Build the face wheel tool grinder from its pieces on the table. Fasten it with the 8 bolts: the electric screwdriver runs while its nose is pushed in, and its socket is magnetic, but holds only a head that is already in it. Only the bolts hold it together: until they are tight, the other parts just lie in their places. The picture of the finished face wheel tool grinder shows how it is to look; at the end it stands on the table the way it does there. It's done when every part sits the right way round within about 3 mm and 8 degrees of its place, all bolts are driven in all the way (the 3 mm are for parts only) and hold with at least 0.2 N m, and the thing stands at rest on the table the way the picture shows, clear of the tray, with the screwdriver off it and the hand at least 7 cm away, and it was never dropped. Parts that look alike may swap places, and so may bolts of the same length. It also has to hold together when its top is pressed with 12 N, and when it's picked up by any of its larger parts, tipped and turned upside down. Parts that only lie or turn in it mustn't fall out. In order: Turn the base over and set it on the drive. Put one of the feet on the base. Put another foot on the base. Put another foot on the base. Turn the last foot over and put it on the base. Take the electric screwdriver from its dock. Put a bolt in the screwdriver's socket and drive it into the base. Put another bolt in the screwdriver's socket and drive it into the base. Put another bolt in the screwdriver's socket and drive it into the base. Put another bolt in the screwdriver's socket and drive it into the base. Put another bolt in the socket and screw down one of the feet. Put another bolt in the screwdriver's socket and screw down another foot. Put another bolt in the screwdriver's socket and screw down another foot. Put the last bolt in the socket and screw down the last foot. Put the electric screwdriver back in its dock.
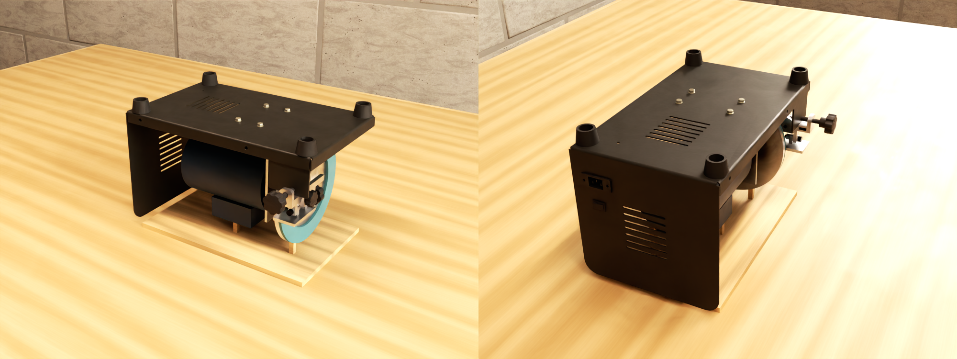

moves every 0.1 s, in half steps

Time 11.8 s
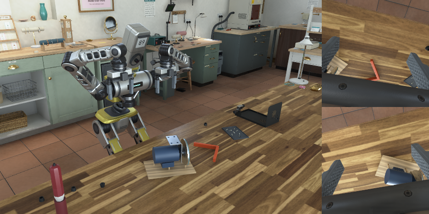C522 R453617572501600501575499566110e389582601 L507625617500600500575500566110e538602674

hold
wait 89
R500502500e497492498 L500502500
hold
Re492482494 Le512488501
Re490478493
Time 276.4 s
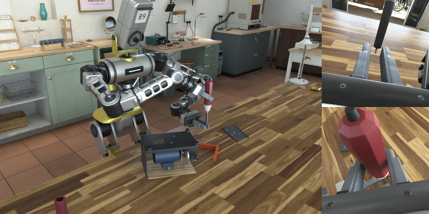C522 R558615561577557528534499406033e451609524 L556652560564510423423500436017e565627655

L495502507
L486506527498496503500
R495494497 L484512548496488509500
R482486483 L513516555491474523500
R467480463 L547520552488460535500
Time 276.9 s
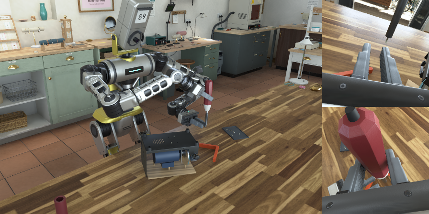C522 R556614560578557528534499406033e450609523 L555654568570513429430491429017e564629659

R449484441 L562524547486454541500
R434492426 L563524546485454543500e499504512
R426496420 L560524546485454543500
R425496422502500501500 L560524546485452543500
R424494424 L559526548487452544500
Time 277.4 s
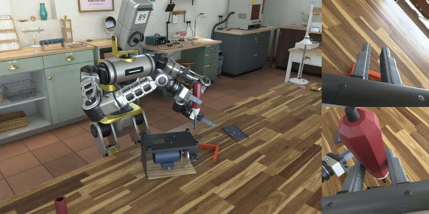C522 R540612541578557528534500406033e432610516 L572661580584537460475461412017e563631663

R424496426 L558524547487454544500
R429500430 L555524547485454543500
R439508441 L553524546486454541497
R462520464 L552526545486454541500
R485526487 L552526545485454543497
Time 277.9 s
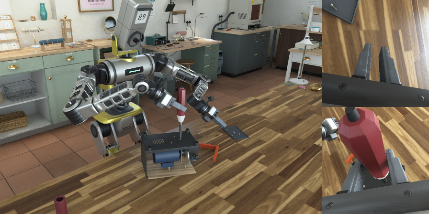C522 R523614525578557528534500406033e415612514 L587667592574566488531450419014e564629669

R498518499 L553524543485452543500
L551524542485452543500
L548524543485454543500
L548522543485454543500
L548520540485454543500e505486503
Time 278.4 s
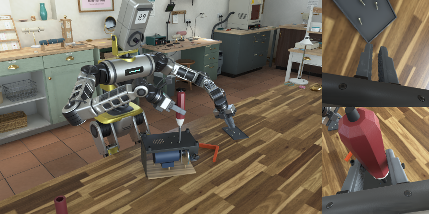C522 R523616525577557528534500406033e414613514 L600674604544590504579464450011e564627673

L547520537485454543500
L547520537486454541500
L544524535487458540500
L536536529489464534500
L527548521490472525500
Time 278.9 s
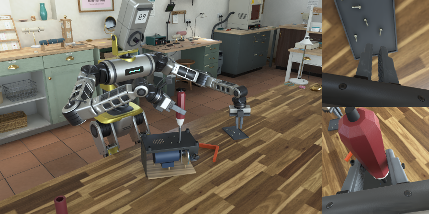C522 R523616525577557528534500406033e414613514 L612681613506600502599495489011e565626669

L517548511495486514500
L507536505
L502520501
hold
hold
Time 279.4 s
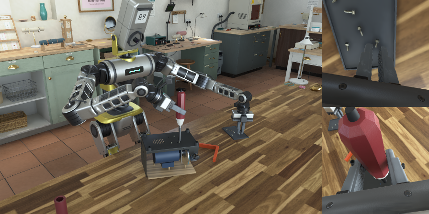C522 R523616525577557528534500406033e414613514 L615688614499600501600501495011e564628666

hold
hold
L499500502500498500500
hold
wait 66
R495498507 L500504500
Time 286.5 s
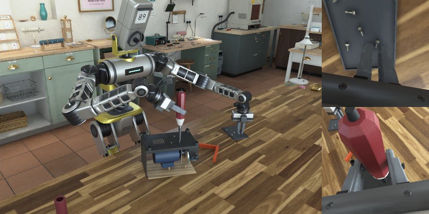C522 R523616525577557528534500406033e414613514 L615689614500600501600500496011e564628666

R493498514 L501510498498500499500
R490500518 L500514500498498499500
R491502516 L500512500
R495504511 L498508499
R498504503 L498504499500500500497
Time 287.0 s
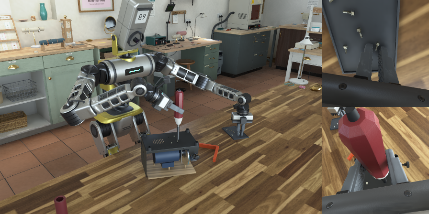C522 R521617529577557528534500406033e412614514 L614691614500600500600500497011e564629666

R500504500
hold
R500500500 L500502500500500500497
hold
hold
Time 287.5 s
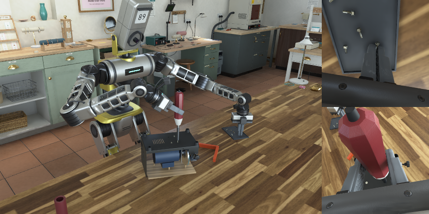C522 R521618529577557528534500406033e412614514 L614691614500600500600500497002e564629666

R499498502
hold
R498498499 L500502500498500499507
hold
R501498498 L500502500500500500500
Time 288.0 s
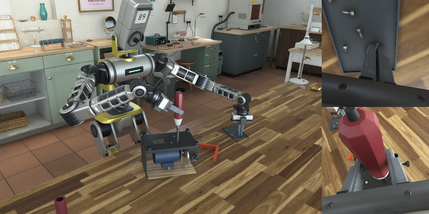C522 R521618529577557528534500406033e412614514 L615691614501600499600499497002e564629666

R503498502
hold
R499498502
R497500501
hold
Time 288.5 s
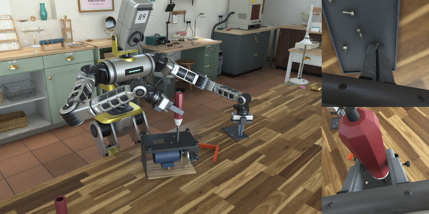C522 R521618529577557528534500406033e412614514 L615691614500600500600500497002e564629666

R500500500
R500500500
hold
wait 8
R500500500
R500502500
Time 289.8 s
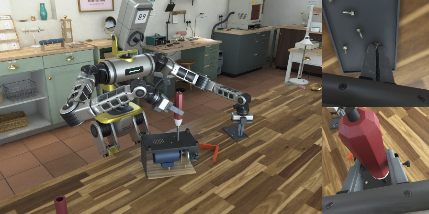C522 R521619529577557528534500406033e412614515 L615691614500600500600500497002e564629666

R499504502
hold
R498500499
hold
R501498498
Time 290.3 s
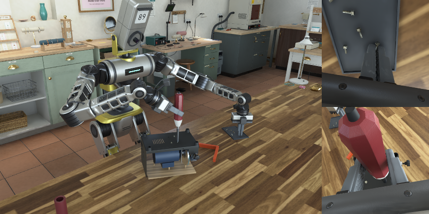C522 R521619529578557528534500406033e411615515 L615691614500600500600500497002e564629666

R503498502
R501498503
hold
R498498499
R499498497
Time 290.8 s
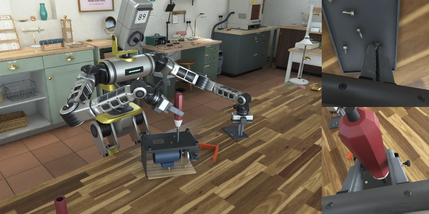C522 R521619529577557528534500406033e412615515 L615691614500600500600500497002e564629666

R501498498
R502500501
R499500504
R496500502
R497500498
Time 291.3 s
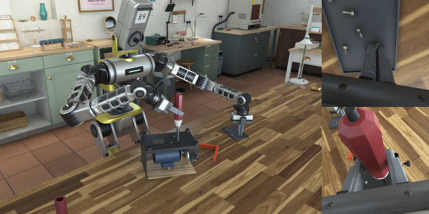C522 R521620529578557528534500406033e411615515 L615691614500600500600500497002e564629666

R501498496
R501498498
R502498501
hold
hold
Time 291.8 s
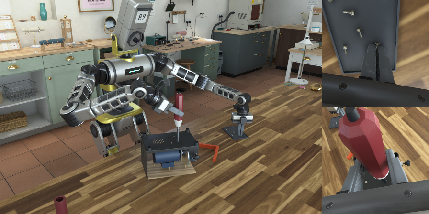C522 R521620529577557528534500406033e412615515 L615691614500600500600500497002e564629666

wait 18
R500500500
R500504500
R500508500
R500512500
R500514500
hold
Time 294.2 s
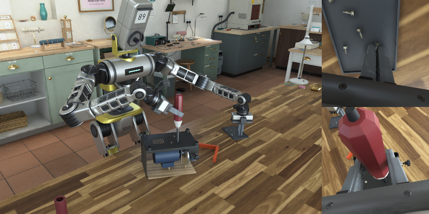C522 R521620529578556528534500406033e411615515 L615691614501600500600499497002e564629666

hold
R503510499
hold
hold
R503510499
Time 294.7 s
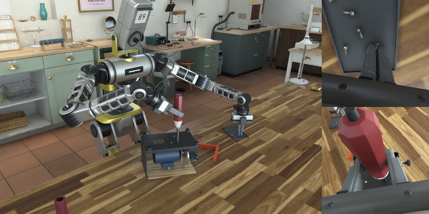C522 R521621529578556528534500406033e411616515 L614691614500600500600500497002e564629666

hold
R502512501
hold
hold
hold
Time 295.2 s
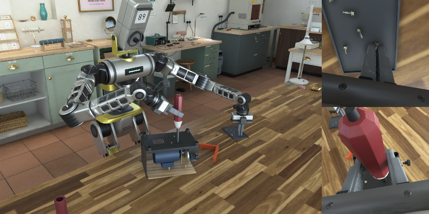C522 R521621529578556528534500406033e411616515 L614691614500600500600500497002e564629666

hold
hold
hold
hold
hold
